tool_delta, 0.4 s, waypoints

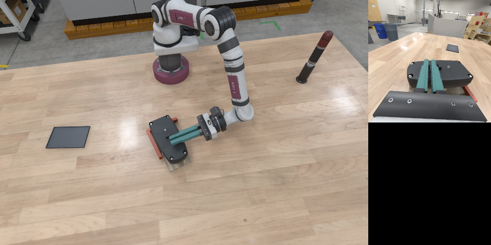R -54 599 335, -94 18 -30, -31 0 95, 6. Camera 697, -3 83 56, 100 3 0

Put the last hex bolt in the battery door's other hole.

R499502500500500500494
